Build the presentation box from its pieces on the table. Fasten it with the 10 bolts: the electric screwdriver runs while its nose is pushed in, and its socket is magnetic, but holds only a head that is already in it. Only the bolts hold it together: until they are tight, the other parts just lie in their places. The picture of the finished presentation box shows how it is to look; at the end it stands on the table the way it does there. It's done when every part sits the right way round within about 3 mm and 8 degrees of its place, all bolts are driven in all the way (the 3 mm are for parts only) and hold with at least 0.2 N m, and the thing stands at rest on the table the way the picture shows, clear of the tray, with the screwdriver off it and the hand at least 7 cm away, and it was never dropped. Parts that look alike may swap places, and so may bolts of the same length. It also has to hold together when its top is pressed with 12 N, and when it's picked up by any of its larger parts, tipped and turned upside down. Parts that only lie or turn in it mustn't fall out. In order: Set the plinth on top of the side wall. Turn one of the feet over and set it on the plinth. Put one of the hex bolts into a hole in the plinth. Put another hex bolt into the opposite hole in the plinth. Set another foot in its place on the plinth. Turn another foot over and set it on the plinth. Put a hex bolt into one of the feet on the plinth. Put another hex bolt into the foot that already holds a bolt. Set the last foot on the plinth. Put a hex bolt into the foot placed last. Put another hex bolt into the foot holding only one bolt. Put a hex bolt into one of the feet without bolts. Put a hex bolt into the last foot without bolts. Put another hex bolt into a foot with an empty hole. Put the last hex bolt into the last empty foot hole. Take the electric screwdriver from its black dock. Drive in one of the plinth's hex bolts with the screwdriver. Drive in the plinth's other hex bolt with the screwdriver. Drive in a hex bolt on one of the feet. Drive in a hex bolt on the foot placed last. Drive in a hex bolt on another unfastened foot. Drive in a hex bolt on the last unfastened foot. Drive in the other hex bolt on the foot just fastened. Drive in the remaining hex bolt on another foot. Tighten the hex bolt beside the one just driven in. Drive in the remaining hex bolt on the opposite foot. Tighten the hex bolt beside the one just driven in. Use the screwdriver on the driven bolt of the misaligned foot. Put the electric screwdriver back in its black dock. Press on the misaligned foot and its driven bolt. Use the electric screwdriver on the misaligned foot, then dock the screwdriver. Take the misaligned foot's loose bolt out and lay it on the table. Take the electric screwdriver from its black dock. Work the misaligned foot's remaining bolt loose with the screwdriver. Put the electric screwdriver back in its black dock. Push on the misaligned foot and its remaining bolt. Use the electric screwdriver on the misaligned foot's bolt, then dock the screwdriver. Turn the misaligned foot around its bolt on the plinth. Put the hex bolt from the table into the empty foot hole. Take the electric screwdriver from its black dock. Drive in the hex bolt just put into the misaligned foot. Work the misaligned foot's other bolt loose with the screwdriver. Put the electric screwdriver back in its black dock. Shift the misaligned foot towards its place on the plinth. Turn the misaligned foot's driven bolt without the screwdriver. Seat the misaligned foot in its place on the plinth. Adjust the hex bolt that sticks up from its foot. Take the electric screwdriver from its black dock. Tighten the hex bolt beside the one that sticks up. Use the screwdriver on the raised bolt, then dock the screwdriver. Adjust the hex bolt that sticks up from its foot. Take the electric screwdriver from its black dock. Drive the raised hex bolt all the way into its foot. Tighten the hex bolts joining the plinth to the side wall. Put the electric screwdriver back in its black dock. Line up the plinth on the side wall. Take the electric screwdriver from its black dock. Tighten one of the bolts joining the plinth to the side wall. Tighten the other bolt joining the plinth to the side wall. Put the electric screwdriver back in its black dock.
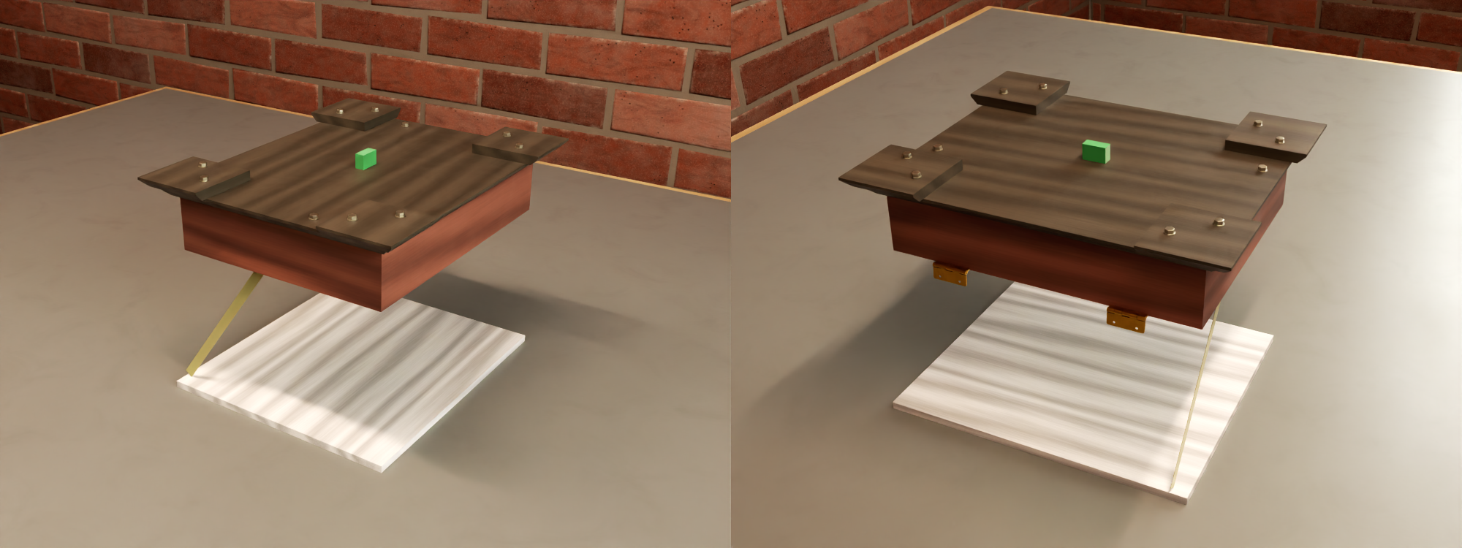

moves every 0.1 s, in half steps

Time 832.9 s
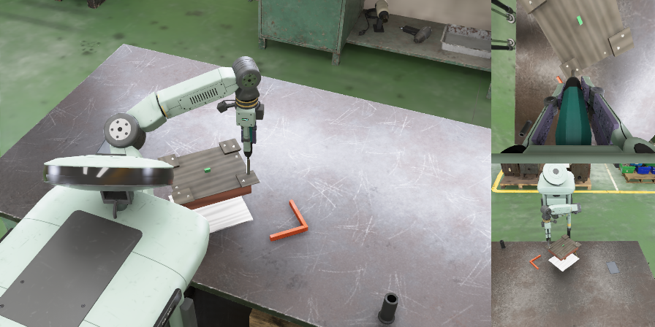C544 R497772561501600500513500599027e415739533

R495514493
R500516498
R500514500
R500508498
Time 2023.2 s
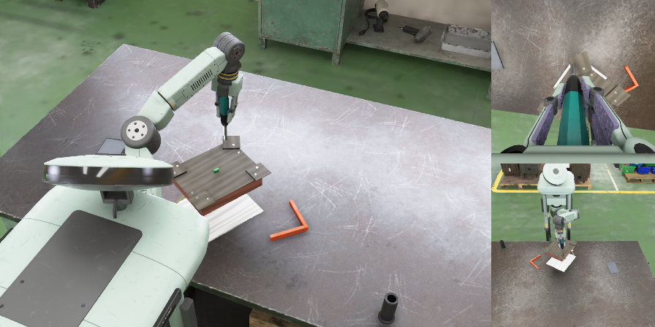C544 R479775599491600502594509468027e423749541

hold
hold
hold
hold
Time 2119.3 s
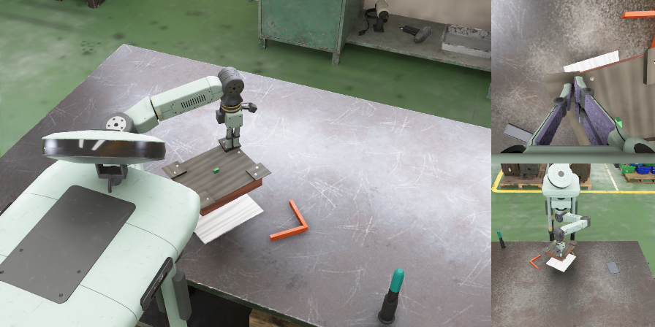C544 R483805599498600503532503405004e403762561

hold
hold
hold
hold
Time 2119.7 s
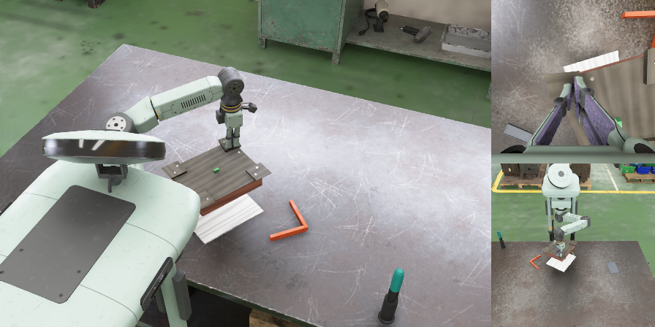C544 R483805599498600503532503405004e403762561

hold
hold
hold
R500500500500496500500
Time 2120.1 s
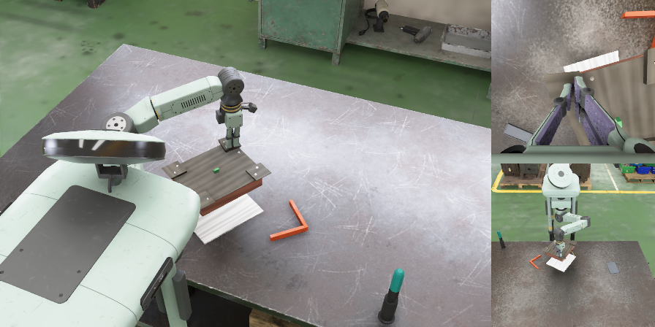C544 R483805599498600503532503405004e403762561

R500500498500482500500
R500500498502470500500
R502500498502464500500
R502500498500460500500
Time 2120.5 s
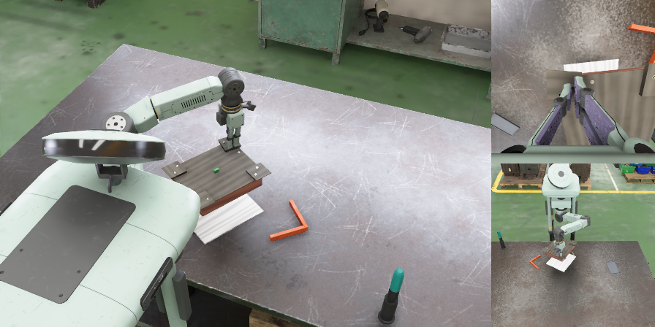C544 R483805599498600503552504414004e403761561

R502500498500460498500
R502500498500462498500
R502500500500462498500
R502500500500460500500
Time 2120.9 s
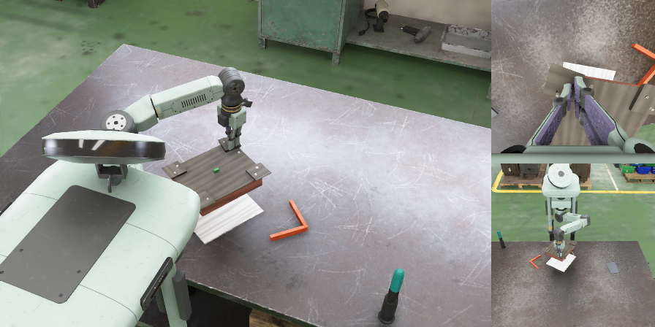C544 R483805599498600502573503432004e403760560

R502500500500460500500
R502500500502462500500
R502500500502462500500e500498500
R502500500502462498500
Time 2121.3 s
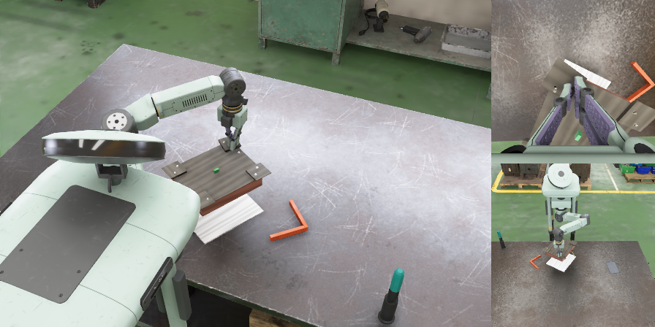C544 R484805598497600502589503455004e404758560

R502500500500462498500
R502500500500462500500
R502500500500460500500
R502500500502460500500
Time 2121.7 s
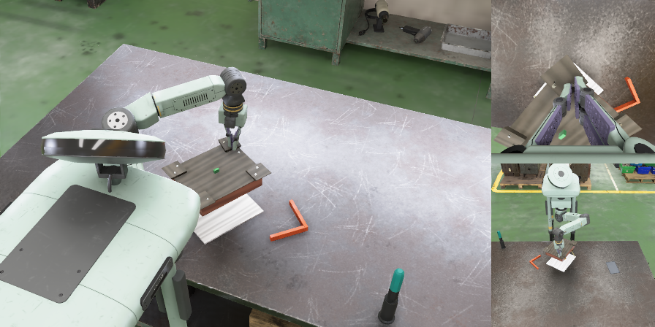C544 R484805598497600501598503482004e405757559

R502500500502462500500
R502500500500462500500
R502500500500462498500
R502500500502462498500
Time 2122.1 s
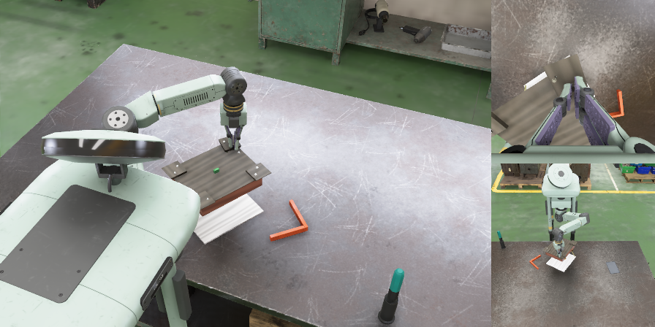C544 R484805598498600501600502509004e405755559

R502500500502460500500
R502500500500460500500
R502500502500462500500
R502500502500462500500e501510504
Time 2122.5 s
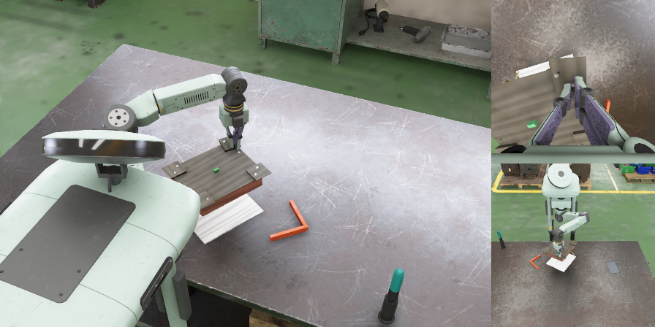C544 R485805598497600500593502537004e406753558

R502500502502462500500e499520508
R500500502502462498500
R500500502502462498500
R502500502500460500500
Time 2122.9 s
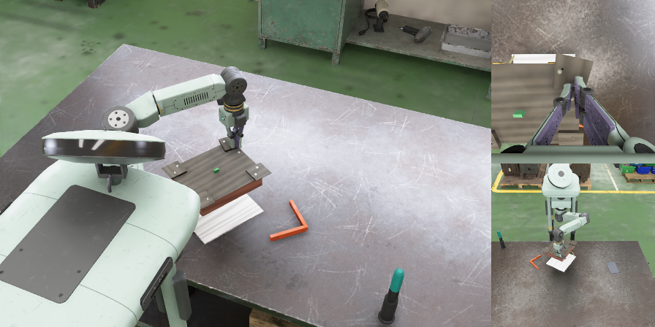C544 R485805599498600500580501560004e405755559

R502500502500460500500
R502500502500460500500
R500500502502462500500e500498498
R500500502502466500500e500508502
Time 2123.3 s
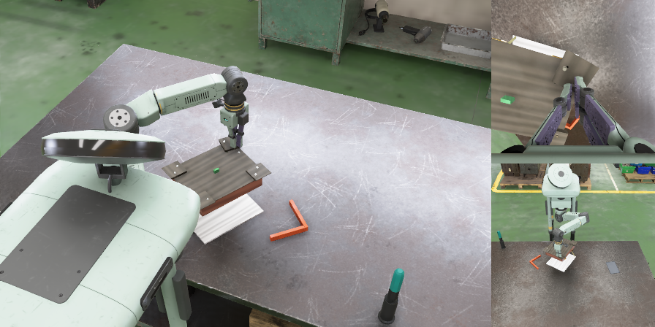C544 R485805599498600500562501578004e406753558

R500500502500480500500
R500500500500492500500
hold
hold
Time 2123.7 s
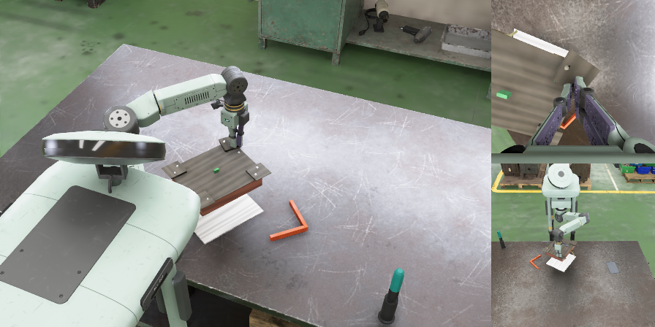C544 R485805599499600500554501584004e406754558

hold
hold
hold
hold
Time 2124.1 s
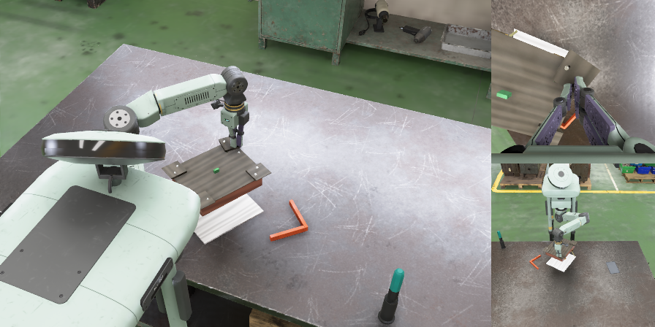C544 R485805599499600500555501584004e406754558

hold
hold
hold
hold
